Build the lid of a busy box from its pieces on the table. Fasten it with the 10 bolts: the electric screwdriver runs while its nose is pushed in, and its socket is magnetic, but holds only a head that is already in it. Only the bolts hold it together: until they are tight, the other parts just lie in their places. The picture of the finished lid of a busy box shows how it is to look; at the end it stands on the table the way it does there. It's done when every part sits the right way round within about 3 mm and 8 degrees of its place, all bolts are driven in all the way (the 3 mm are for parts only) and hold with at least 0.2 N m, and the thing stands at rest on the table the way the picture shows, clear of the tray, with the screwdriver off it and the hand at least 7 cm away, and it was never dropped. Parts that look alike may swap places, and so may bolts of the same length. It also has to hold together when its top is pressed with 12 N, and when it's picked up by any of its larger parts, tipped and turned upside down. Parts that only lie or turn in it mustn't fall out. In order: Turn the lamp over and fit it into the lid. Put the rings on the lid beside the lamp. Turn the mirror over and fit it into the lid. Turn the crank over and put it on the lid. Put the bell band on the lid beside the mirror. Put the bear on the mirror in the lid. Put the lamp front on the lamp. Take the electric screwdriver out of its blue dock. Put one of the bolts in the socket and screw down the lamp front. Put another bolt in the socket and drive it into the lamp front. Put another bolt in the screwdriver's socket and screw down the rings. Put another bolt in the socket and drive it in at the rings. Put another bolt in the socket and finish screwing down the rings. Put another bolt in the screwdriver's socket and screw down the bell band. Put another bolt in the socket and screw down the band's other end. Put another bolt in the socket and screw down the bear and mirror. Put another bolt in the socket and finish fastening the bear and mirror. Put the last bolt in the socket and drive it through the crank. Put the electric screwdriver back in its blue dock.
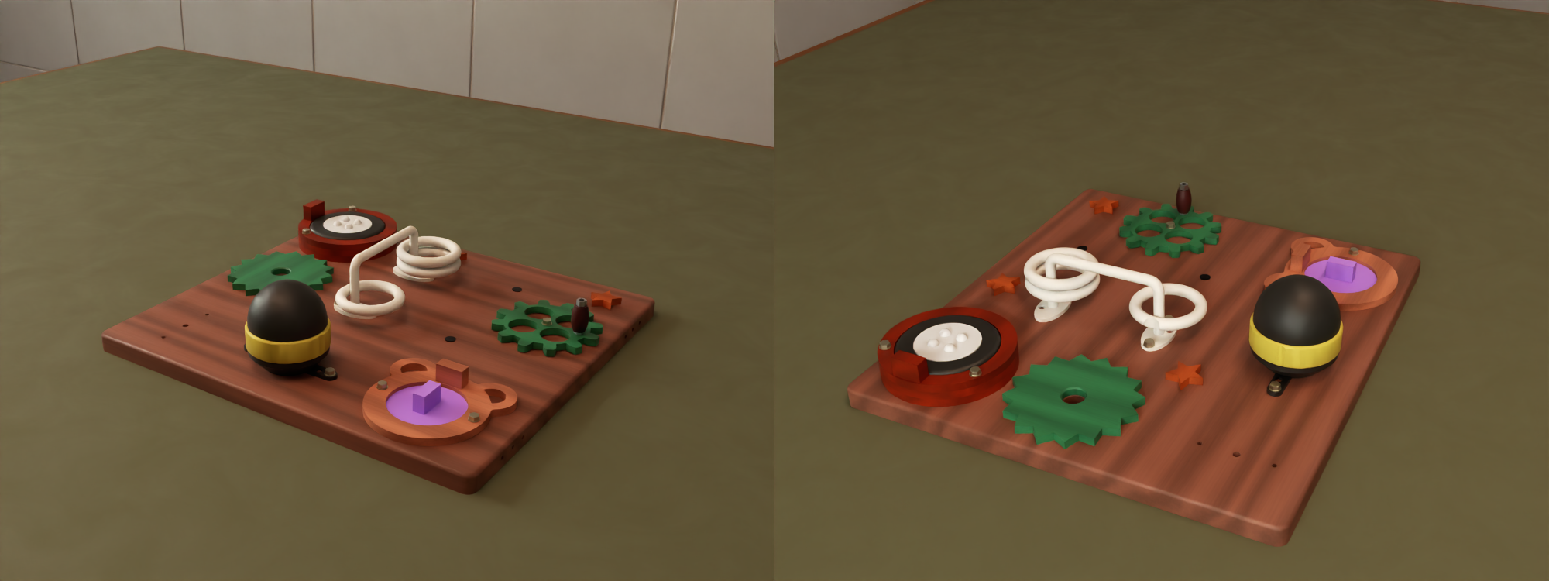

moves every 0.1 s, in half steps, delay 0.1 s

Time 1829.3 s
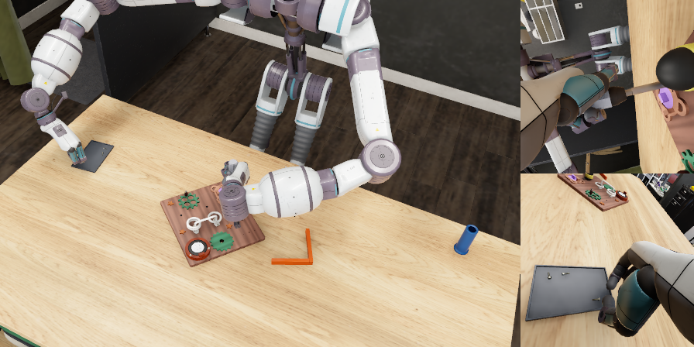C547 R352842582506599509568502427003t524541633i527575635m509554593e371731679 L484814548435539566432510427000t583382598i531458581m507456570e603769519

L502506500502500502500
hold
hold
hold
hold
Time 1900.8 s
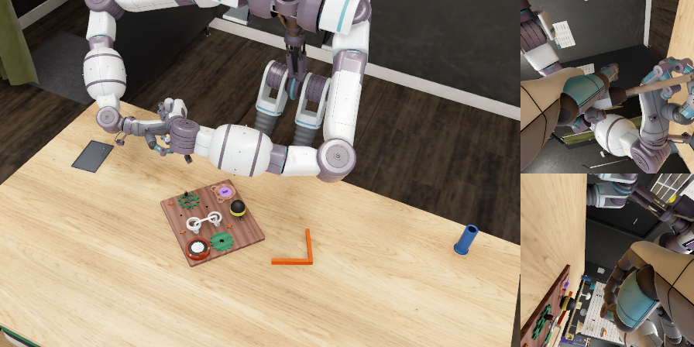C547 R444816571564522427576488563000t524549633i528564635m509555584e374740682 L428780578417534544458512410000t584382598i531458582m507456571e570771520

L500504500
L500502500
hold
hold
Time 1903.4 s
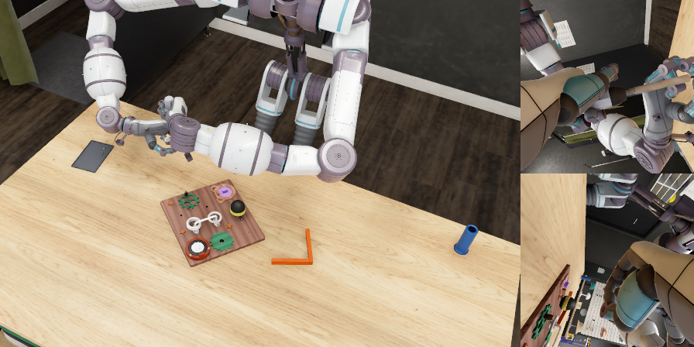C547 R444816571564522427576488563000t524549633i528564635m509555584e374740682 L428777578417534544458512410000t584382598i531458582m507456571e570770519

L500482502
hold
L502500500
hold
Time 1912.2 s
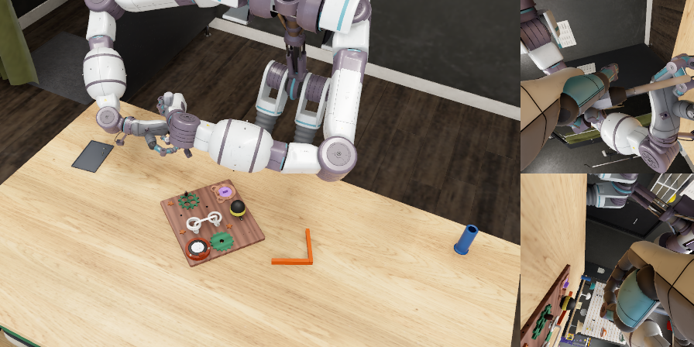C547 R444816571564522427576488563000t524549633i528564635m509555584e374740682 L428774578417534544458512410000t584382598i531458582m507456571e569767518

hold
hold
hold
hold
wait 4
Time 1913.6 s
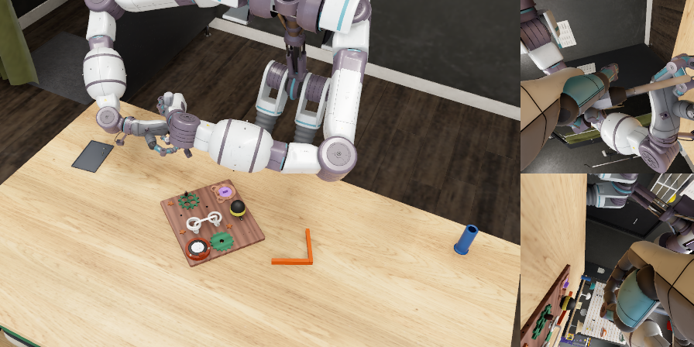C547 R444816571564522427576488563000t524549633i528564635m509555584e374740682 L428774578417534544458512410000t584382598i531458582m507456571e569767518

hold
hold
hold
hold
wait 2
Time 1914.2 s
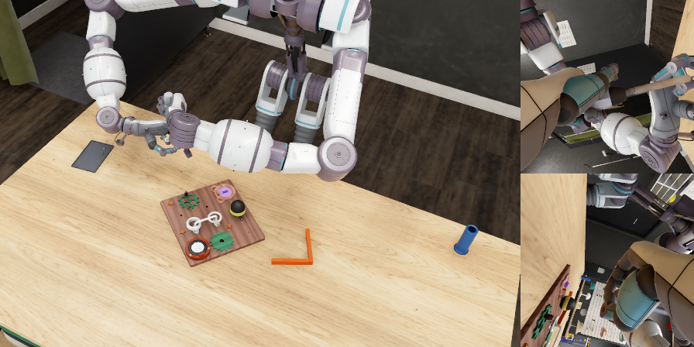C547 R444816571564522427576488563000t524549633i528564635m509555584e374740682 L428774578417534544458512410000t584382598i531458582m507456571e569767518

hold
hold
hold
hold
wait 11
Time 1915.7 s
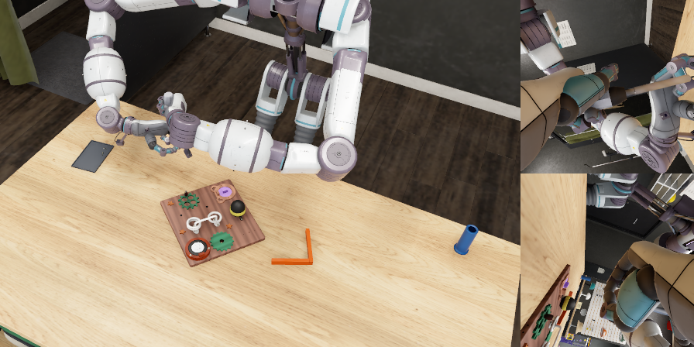C547 R444816571564522427576488563000t524549633i528564635m509555584e374740682 L428774578417534544458512410000t584382598i531458582m507456571e569767518

hold
hold
hold
hold
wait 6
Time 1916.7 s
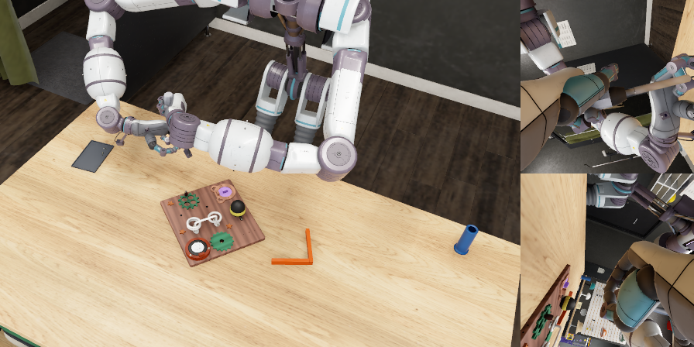C547 R444816571564522427576488563000t524549633i528564635m509555584e374740682 L428774578417534544458512410000t584382598i531458582m507456571e569767518

hold
hold
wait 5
R498500502 L506498496
R494502508 L516496493
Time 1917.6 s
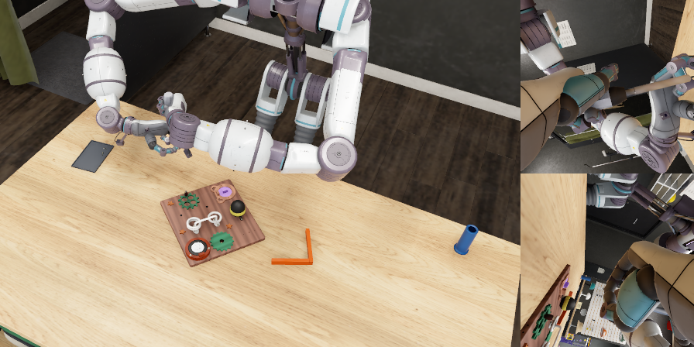C547 R444816571564522427576488563000t524549633i528564635m509555584e374740682 L428774578417534544458512410000t584382598i531458582m507456571e570767518

R483504515502500500500 L537492485
R473504523504502502500 L559490478
R459500525512506506500t500501499i500500499m500500501 L577498471500506498500
R445496522524510511500t500497500i499505500m500500503 L585512465500514498500
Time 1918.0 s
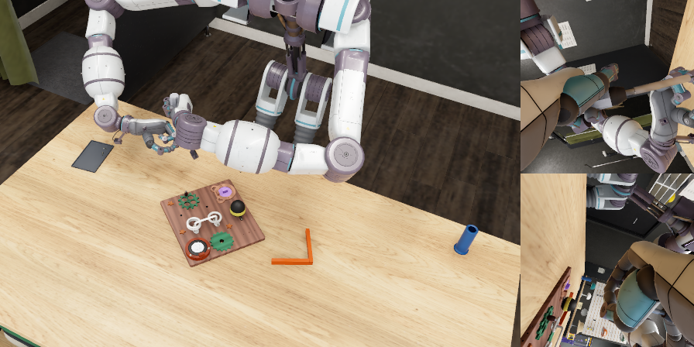C547 R439817574563524427577487562000t524549633i528564635m509555584e374737686 L437773574417534544458512410000t584382598i531458582m507456571e580766517

R433494520529512515500t500493500i499509500m500502505 L587526459500522500500
R427496518531512517500t500492501i499510501 L584536457500528500500
R429496516533512515500i499506500m500500503 L584542457500530498500
R431496516533512515500t500498500m500498504 L583542461498530498500
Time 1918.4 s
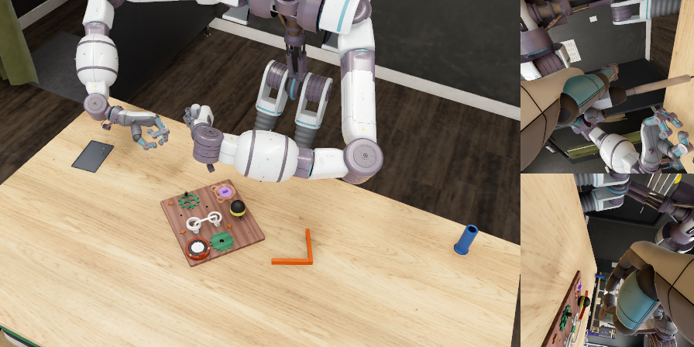C547 R425817578554545429584484553003t524542633i527574635m509556589e373730693 L455778567424534556445511418000t584382598i531458582m507456571e590767517

R431496514533512515500 L583544463498530498500
R434496512531512517500 L579544465498530498500
R432498512533512517500 L565550468500524498500
R432500510533512515500 L549556476500516498500e512502502
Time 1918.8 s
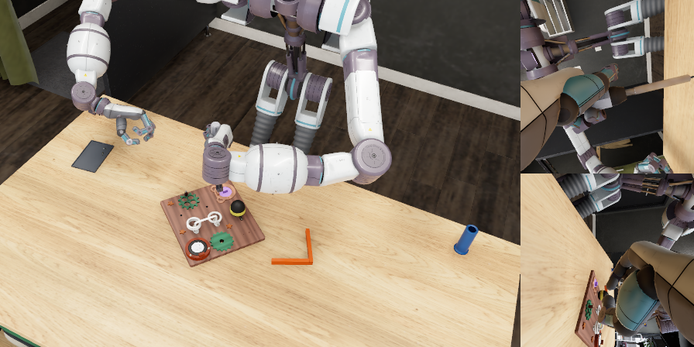C547 R413818581543564436589482543003t524541633i527575635m509554593e374727695 L471786560435534568431511428000t584382598i531458582m507456571e595767517

R434500512533512515500 L533560485498510498500
R435498514531512517500 L520556491498506498500
R437498514533514517500 L514550496
R438502512533514515500e495490484 L510542498
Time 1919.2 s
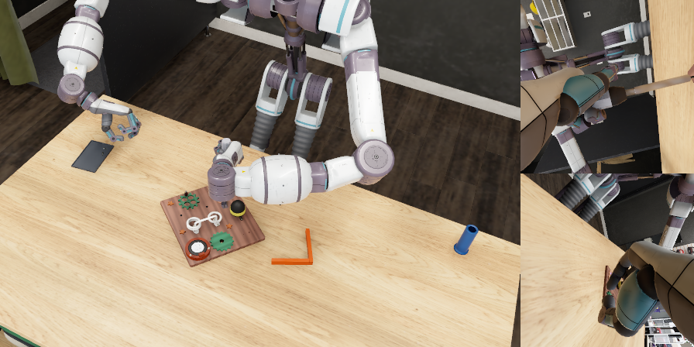C547 R397818585528583452594485529003t524541633i527575635m509554593e373724696 L479799557441533573426512434000t584382598i531458582m507456571e597770519

R442510510534512513500 L506528498
R446516508534512513500 L504518498
R452524506536512513500 L502508498
R456532506536512511500
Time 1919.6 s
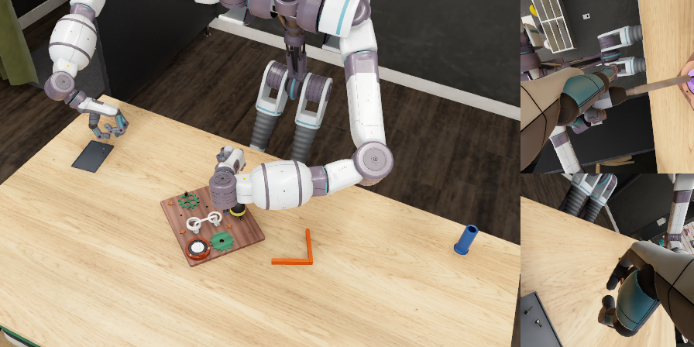C547 R384821588516594471598488517003t524541633i527575635m509554593e372724690 L480804556441534573426512434000t584382598i531458582m507456571e598772520

R464544505536512509500 L502502500498500498500
R470556503536514509500 L500500500
R476560501534512507500
R480560501532512505500
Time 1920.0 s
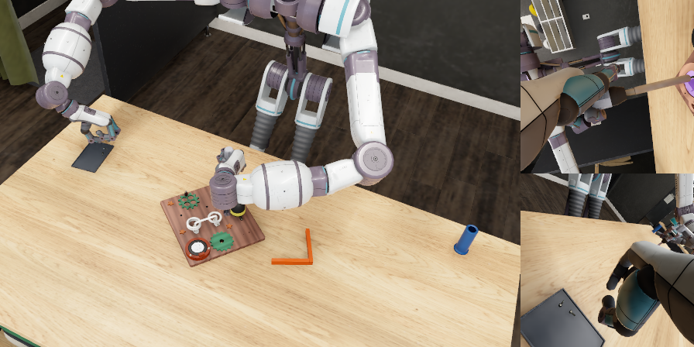C547 R376831590509599495599491505003t524541633i527575635m509554593e371728679 L480805556441534573426512434000t584382598i531458582m507456571e598772520

R482552501528510505500
R486542500522508505500
R490528498516506505500
R494520500510504502500
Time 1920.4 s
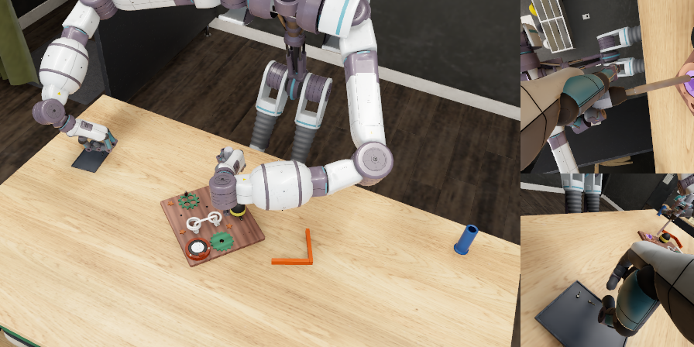C547 R373840590507599511600493498003t524541633i527575635m509554593e371732671 L480805556441534573426512434000t584382598i531458582m507456571e598772520

R498512500504502502500
hold
R500500500
hold
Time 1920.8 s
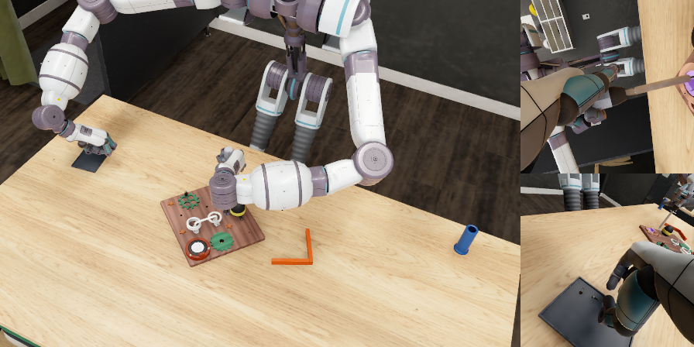C547 R372843590506599515600494496003t524541633i527575635m509554593e371734668 L480805556441534573426512434000t584382598i531458582m507456571e598772520

hold
hold
hold
hold
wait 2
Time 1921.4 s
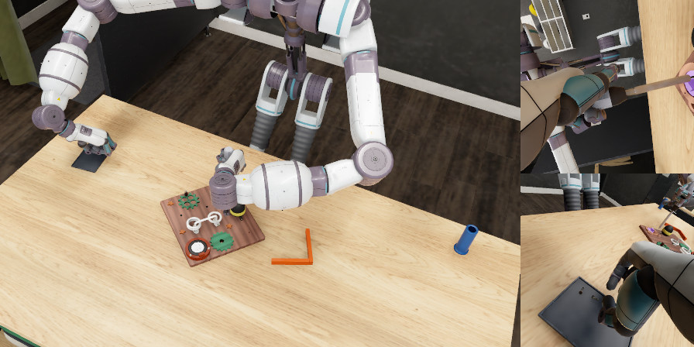C547 R372842590506599515600495496003t524541633i527575635m509554593e371733668 L480805556441534573426512434000t584382598i531458582m507456571e598772520

hold
hold
hold
hold
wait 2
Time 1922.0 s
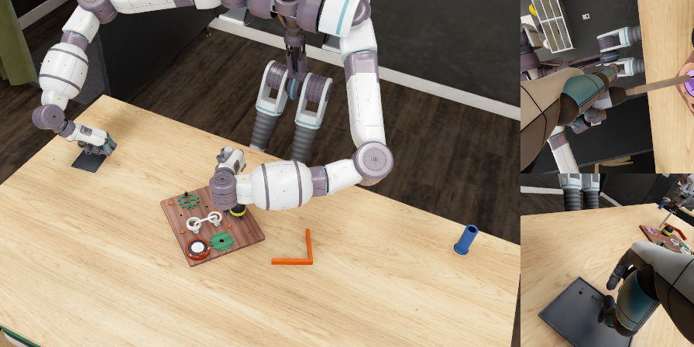C547 R372842590506599515600495496003t524541633i527575635m509554593e371733668 L480805556441534573426512434000t584382598i531458582m507456571e598772520

hold
hold
hold
hold
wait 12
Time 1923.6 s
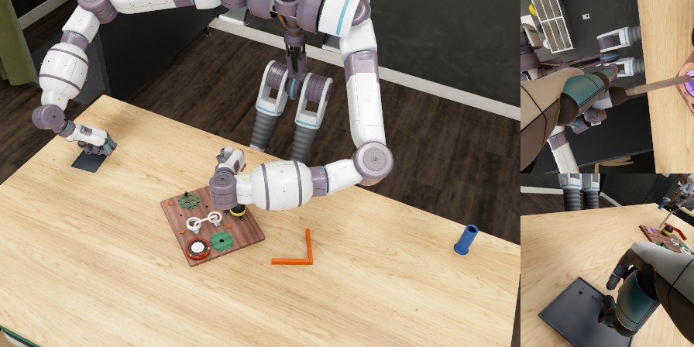C547 R372843590506599515600495496003t524541633i527575635m509554593e371733668 L480805556441534573426512434000t584382598i531458582m507456571e598772520

hold
hold
hold
hold
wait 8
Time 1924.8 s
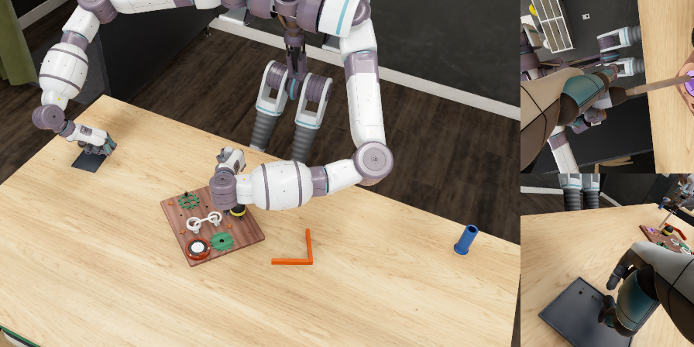C547 R372843590506599515600495496003t524541633i527575635m509554593e371733668 L480805556441534573426512434000t584382598i531458582m507456571e598772520

hold
hold
hold
hold
hold
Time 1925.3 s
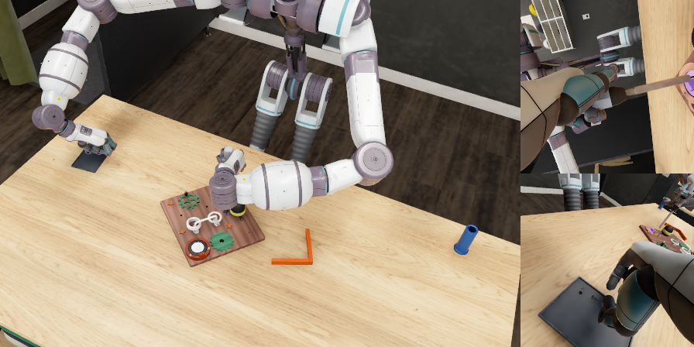C547 R372843590506599515600495496003t524541633i527575635m509554593e371733668 L480805556441534573426512434000t584382598i531458582m507456571e598772520

hold
hold
hold
hold
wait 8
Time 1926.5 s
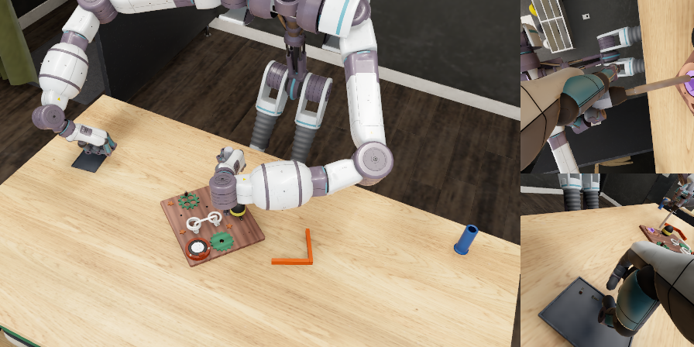C547 R372843590506599515600495496003t524541633i527575635m509554593e371733668 L480805556441534573426512434000t584382598i531458582m507456571e598772520

hold
hold
hold
hold
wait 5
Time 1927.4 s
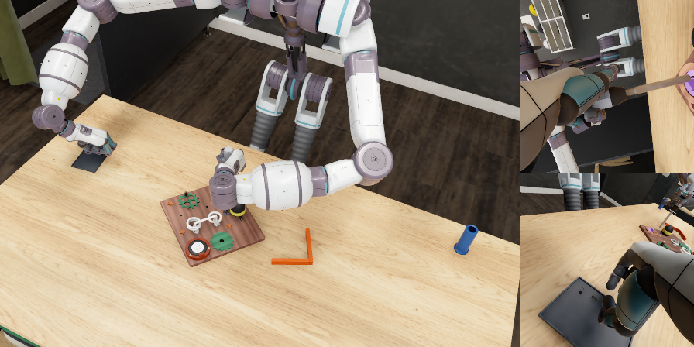C547 R372843590506599515600495496003t524541633i527575635m509554593e371733668 L480805556441534573426512434000t584382598i531458582m507456571e598772520

hold
hold
hold
hold
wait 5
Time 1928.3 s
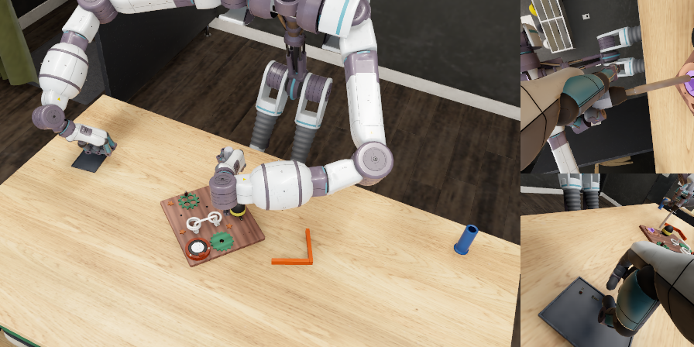C547 R372843590506599515600495496003t524541633i527575635m509554593e371733668 L480805556441534573426512434000t584382598i531458582m507456571e598772520

hold
hold
hold
hold
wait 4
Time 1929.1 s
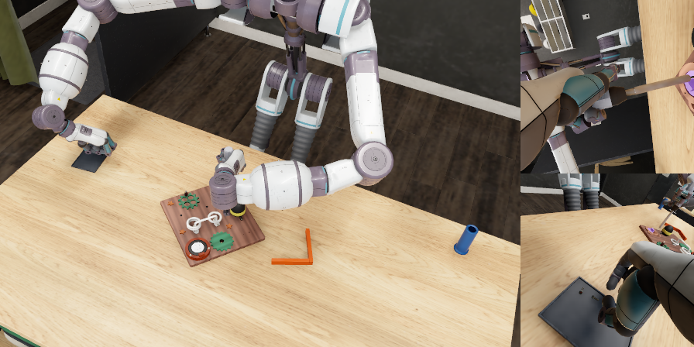C547 R372843590506599515600495496003t524541633i527575635m509554593e371733668 L480805556441534573426512434000t584382598i531458582m507456571e598772520

hold
hold
hold
hold
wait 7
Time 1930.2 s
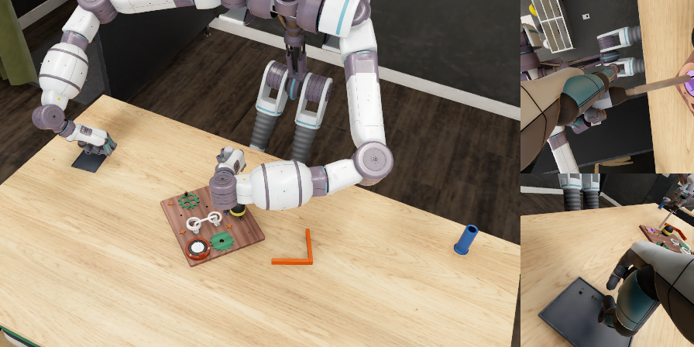C547 R372843590506599515600495496003t524541633i527575635m509554593e371733668 L480805556441534573426512434000t584382598i531458582m507456571e598772520

hold
hold
hold
hold
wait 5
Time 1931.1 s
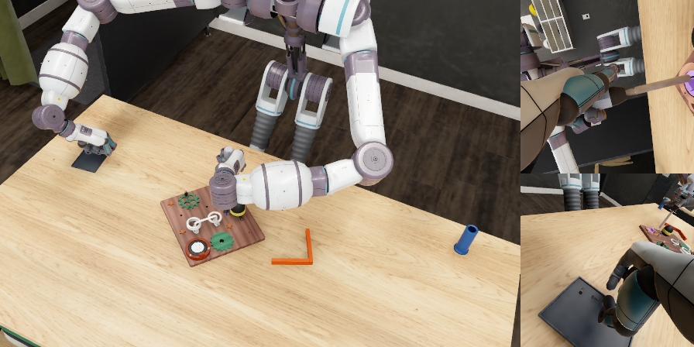C547 R372842590506599515600495496003t524541633i527575635m509554593e371733668 L480805556441534573426512434000t584382598i531458582m507456571e598772520

hold
hold
hold
hold
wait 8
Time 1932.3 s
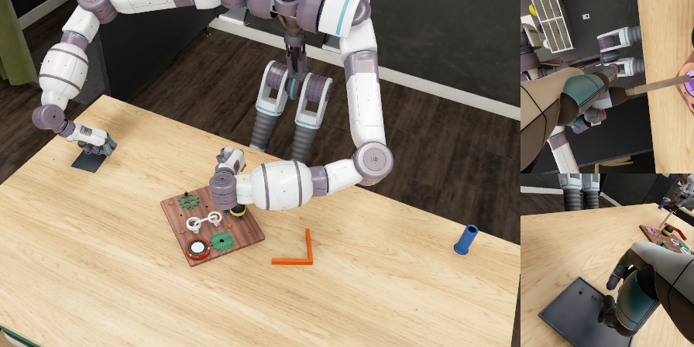C547 R372843590506599515600495496003t524541633i527575635m509554593e371733668 L480805556441534573426512434000t584382598i531458582m507456571e598772520

hold
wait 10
R500500502
R498504504 L502502500498500500500
R498508510 L502506502
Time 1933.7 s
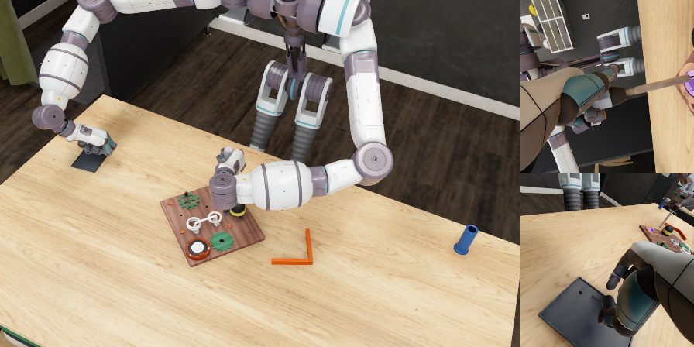C547 R372843591506599515600495496003t524541633i527575635m509554593e371733668 L480805556441534573426512434000t584382598i531458582m507456571e598772520

R495516516502498500500 L502512502
R495520520 L502514500
R496520514500498500500 L502512500
R498518508 L500508500
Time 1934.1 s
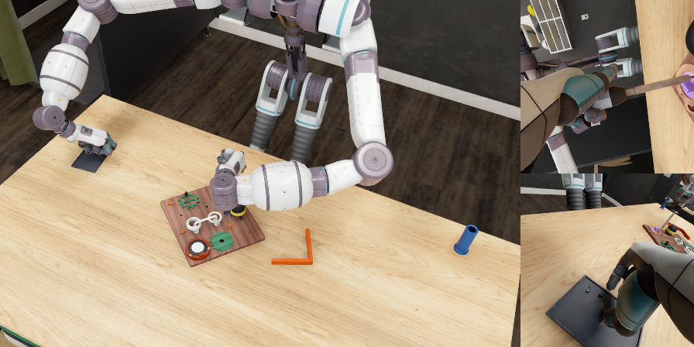C547 R371846594506599516600495496003t524541633i527575635m509554593e371735669 L481808557441534573426511434000t584382598i531458582m507456571e598773521

R500514502 L500504500
R500512500 L500502498
R500508500
R500508500 L502500500
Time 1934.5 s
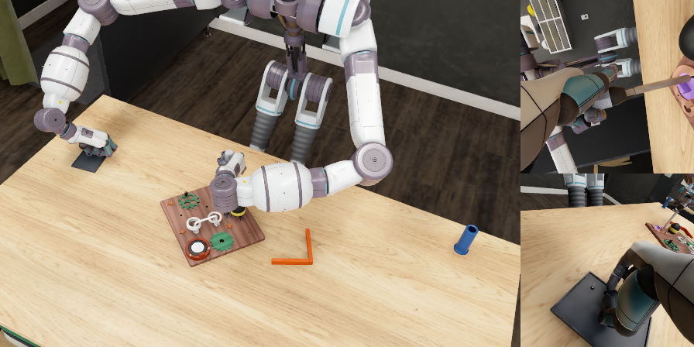C547 R371848594506599516600494497003t524541633i527575634m509554593e372736668 L481809556441534573426511434000t584382598i531458582m507456571e598773521

Ri500501501
hold
Ri499502502 L498500500
hold
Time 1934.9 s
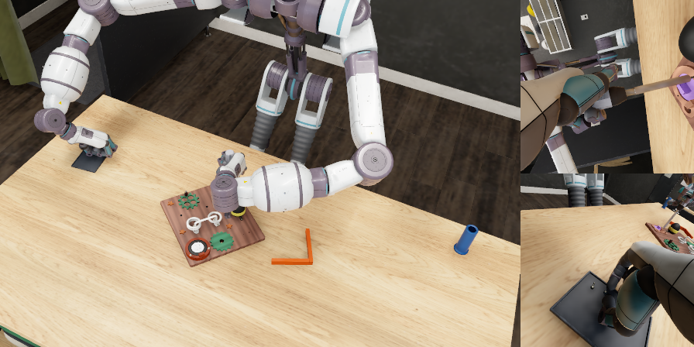C547 R371849594506599516600494497003t524541633i527574634m509554593e372736668 L481809557441534573426511434000t584382598i531458582m507456571e598773521

Ri499502503 L498500502
hold
Ri499503503
Ri499503503 L500498498
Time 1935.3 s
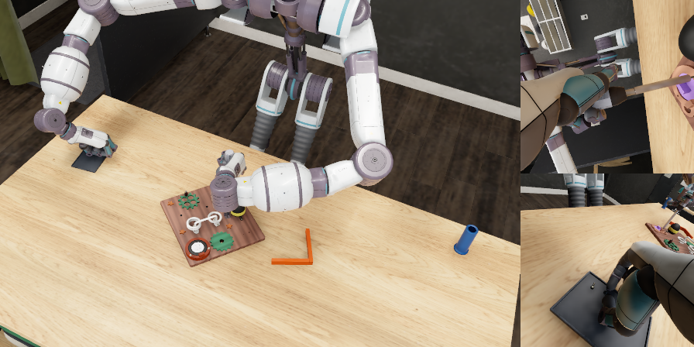C547 R371848594506599516600494497003t524541633i527574634m509554593e372736668 L481809557441535573425511434000t584382598i531458582m507456571e598773521

L500500498
hold
L500502500
Ri499504503
hold
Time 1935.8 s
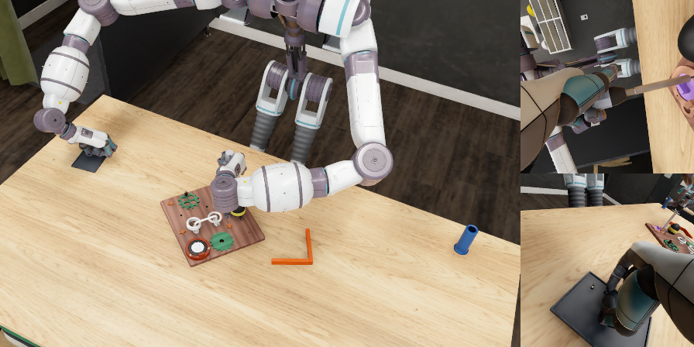C547 R371848594506599515600494497003t524541633i527575635m509554593e372736668 L481809557441534573425511434000t584382598i531458582m507456571e598774521

hold
hold
hold
Ri499504503
Ri499505504
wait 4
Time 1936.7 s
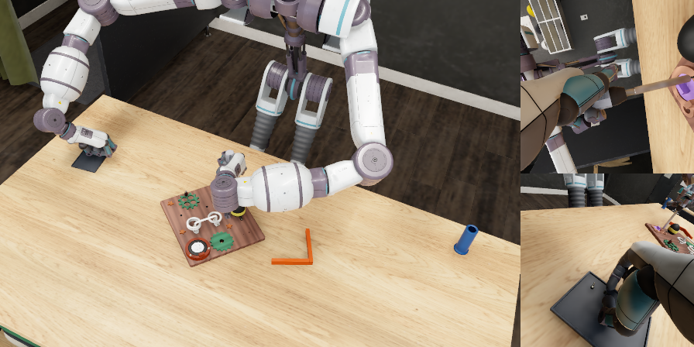C547 R371848594506599515600494497003t524541633i527575635m509554593e372736668 L481809557441534573425511434000t584382598i531458582m507456571e598774521

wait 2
Rt500501500i499503502
Rt500504500i500497501 L498502498
Rt500505500i500495500 L498504498
L498506498
Rt500503500i500496500 L498506500
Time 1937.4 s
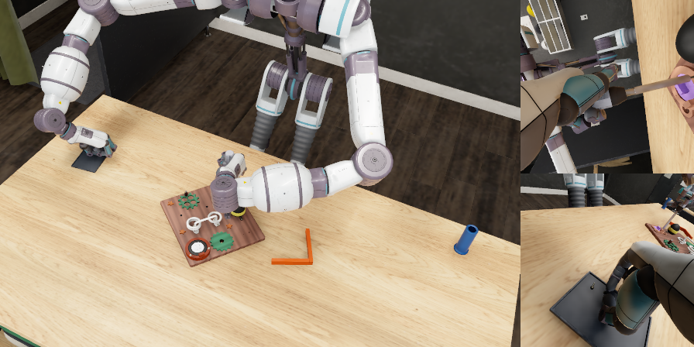C547 R371848594506599515600494497000t524544633i527572635m509554593e372736668 L481810557441534573425511434000t584382598i531458582m507456571e598774521

Rt500503501i500496501 L498506500
Rt500503500i500497501 L498506500
Rt500504500i500497501 L500508500
Rt500500499i500499500 L500510500
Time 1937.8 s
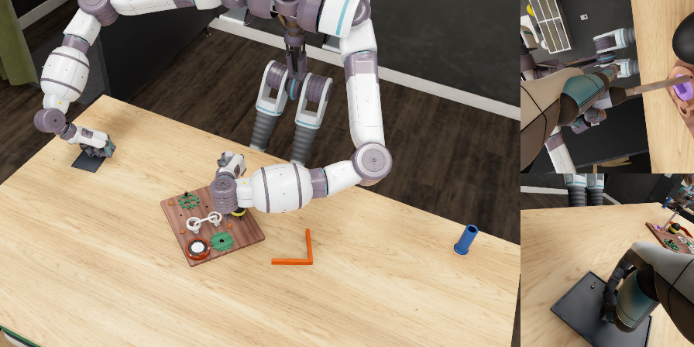C547 R371849594506599515600494497000t524548633i528567635m509554593e372736668 L481810557441535573426511434000t584382598i531458582m507456570e597774521

Rt500502499i500498499m500500497
Rm500499496 L498506500
Rm500499496
Rm500500496
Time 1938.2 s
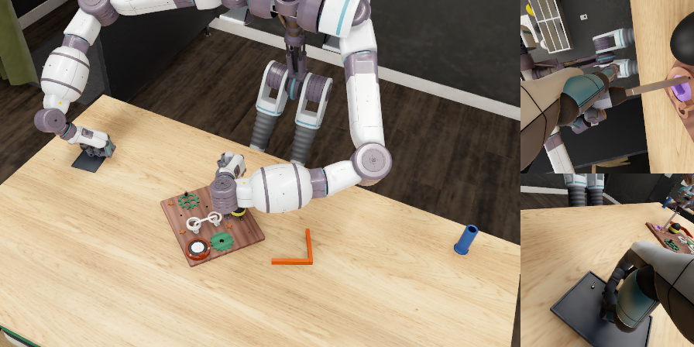C547 R371849594506599515600494497000t524548633i528566635m509554590e372736668 L481811557441536572426511434000t584382598i531458582m507456570e597774521

R500502500 L500506498
R500498500m500501497
R500492500e498490498
R500482500502500500500m500500498 L500506500
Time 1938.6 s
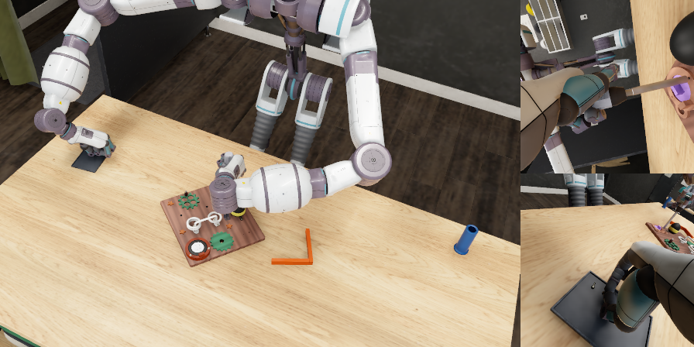C547 R371849594506599516600495497000t524549633i528566635m509555585e372735668 L481811557441536572426511434000t584382598i531458582m507456570e597774521

R504468496508506498500
R512458492516512499500
R516444487524518499500 L500506498
R518436489530520497500
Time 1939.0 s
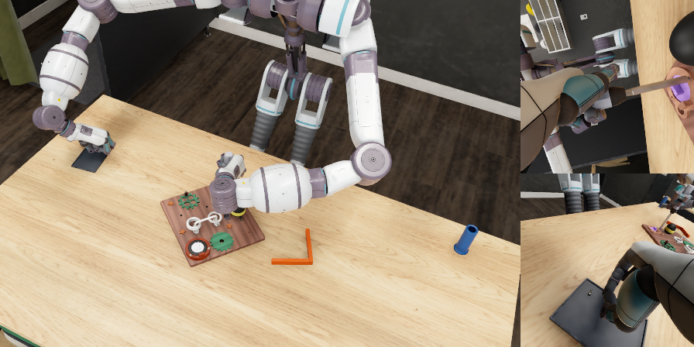C547 R372843594507598520600494492000t524549633i528566635m509554584e371733668 L481811557441536572426511434000t584382598i531458582m507456570e597774521

R518434489532522495500
R520440489532524495500
R527446485530524493500 L500506498
R531452483530522491500 L502508498
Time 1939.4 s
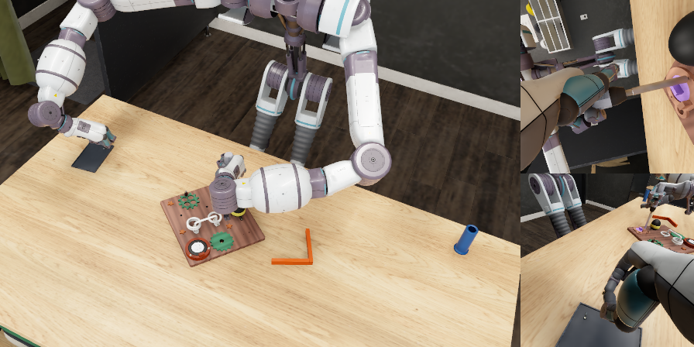C547 R376829593514591539597496476000t524549633i528566635m509554584e371730666 L481812557441536572426511434000t584382598i531458582m507456570e597774521

R537460481530522489500
R541468479530522489500
R545478480528522487500e503502474 L500506498
R549484480527522485500
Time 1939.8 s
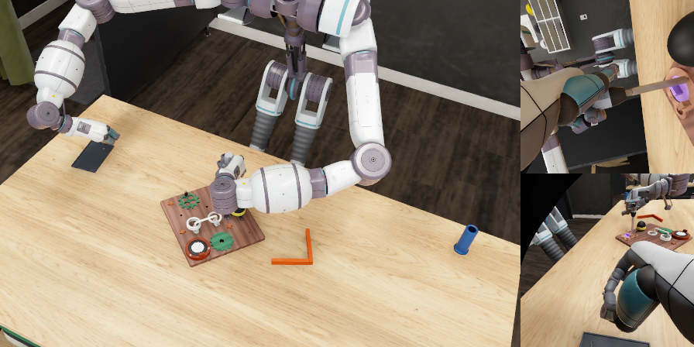C547 R386819589528578556591497458000t524549633i528566635m509554584e371730660 L481812557441536572426511434000t584382598i531458582m507456570e597774521

R555492478527522481500
R559500480527522479500 L500508500
R561504478525522479500
R561506478525522481500
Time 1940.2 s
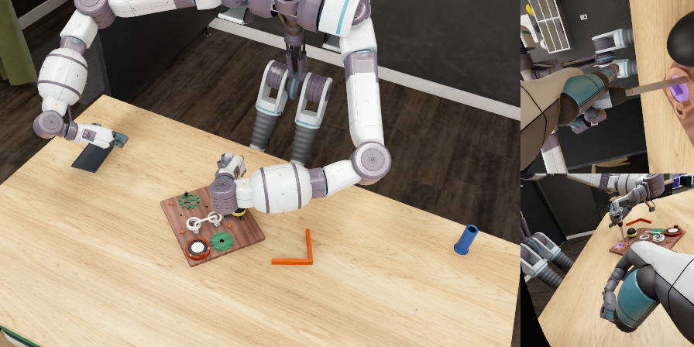C547 R398817585546562563583495444000t524549633i528566635m509554584e372734656 L481812557441536572426511434000t584382598i531458582m507456570e597774522

R563508478525524479500
R563508478525524479500
R561508482525524479500 L500508498
R563508482525522479500e504520496
